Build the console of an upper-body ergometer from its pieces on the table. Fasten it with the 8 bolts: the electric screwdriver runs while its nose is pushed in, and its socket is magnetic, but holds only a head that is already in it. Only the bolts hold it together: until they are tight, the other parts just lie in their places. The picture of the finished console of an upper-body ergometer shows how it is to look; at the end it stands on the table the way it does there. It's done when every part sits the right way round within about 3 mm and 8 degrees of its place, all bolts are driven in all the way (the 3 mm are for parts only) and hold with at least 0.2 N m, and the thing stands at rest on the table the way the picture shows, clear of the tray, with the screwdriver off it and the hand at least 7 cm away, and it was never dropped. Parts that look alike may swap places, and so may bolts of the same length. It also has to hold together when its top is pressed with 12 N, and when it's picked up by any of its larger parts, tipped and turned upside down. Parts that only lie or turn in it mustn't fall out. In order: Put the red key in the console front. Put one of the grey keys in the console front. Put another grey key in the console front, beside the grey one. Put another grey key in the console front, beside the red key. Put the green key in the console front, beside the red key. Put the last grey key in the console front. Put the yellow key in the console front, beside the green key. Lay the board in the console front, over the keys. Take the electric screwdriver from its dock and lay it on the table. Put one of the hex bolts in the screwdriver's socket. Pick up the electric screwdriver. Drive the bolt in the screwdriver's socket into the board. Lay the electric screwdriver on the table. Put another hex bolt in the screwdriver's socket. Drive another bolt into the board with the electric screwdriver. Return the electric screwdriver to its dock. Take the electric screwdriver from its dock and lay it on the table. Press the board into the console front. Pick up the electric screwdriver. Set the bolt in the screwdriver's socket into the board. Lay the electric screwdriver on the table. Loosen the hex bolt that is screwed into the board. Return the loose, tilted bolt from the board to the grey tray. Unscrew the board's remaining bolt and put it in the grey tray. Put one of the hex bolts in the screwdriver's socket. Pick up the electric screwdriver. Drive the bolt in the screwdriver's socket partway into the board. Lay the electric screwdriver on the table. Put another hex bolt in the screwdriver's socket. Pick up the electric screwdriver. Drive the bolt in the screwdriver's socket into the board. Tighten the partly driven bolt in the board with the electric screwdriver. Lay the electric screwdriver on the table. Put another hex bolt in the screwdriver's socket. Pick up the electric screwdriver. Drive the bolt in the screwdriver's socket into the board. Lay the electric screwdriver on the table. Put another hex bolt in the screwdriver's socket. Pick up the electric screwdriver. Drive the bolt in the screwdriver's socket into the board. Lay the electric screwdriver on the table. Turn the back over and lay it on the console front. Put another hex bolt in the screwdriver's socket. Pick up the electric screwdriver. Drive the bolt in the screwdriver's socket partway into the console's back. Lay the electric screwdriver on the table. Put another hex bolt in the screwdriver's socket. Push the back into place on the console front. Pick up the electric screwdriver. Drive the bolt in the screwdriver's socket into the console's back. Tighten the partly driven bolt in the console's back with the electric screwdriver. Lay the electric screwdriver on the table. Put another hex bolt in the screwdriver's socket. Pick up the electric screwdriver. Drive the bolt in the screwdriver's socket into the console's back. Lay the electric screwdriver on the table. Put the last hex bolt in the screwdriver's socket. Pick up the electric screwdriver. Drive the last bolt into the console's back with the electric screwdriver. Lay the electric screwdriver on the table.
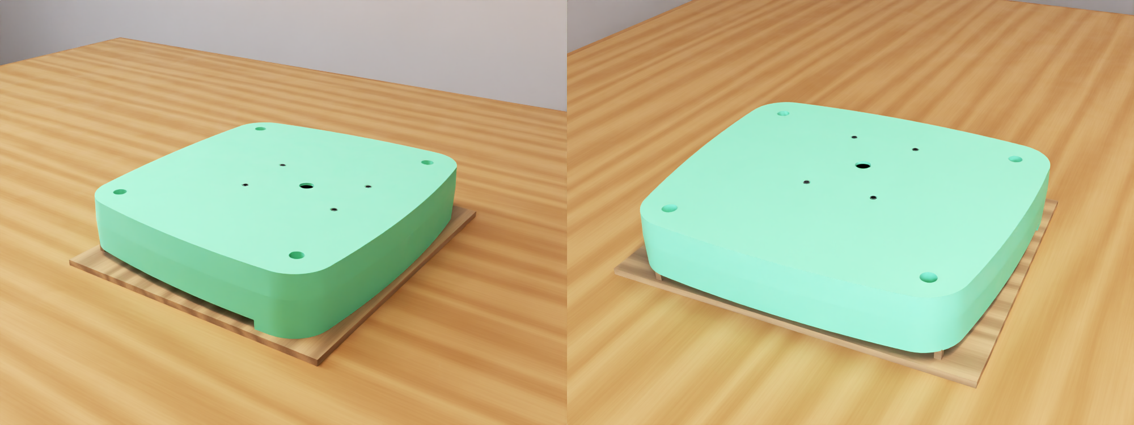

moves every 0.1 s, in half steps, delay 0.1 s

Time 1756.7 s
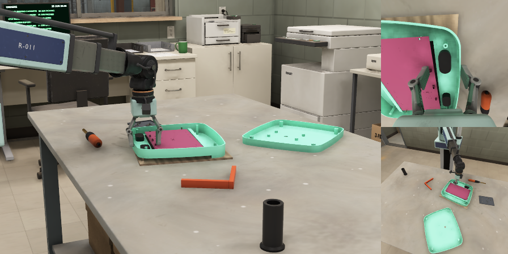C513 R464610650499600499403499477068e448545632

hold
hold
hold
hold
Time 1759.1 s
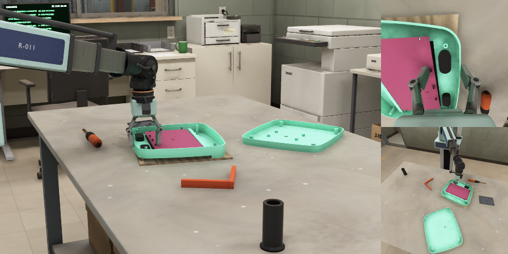C513 R464610650499600499403499477068e448545632

hold
hold
hold
hold
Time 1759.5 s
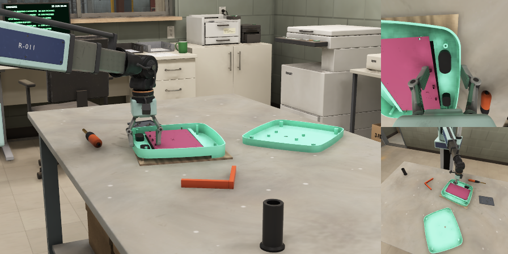C513 R464610650499600499403499477068e448545632

hold
hold
hold
hold
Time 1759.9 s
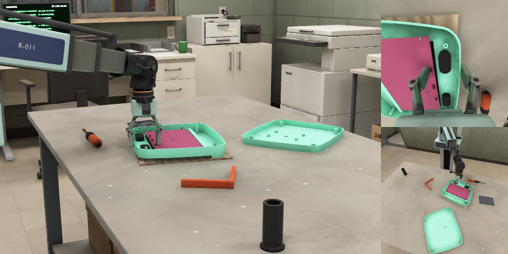C513 R464610650499600499403499477068e448545632

hold
hold
hold
hold
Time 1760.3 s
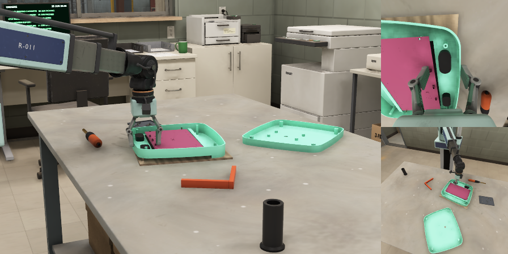C513 R464610650499600499403499477068e448545632

hold
hold
hold
hold
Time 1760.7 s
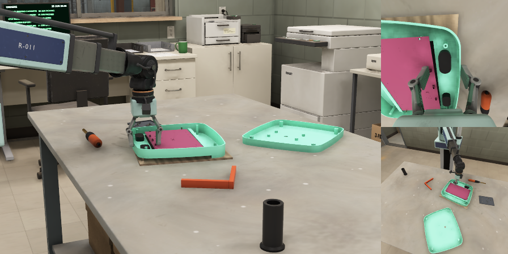C513 R464610650499600499403499477068e448545632

hold
hold
hold
hold
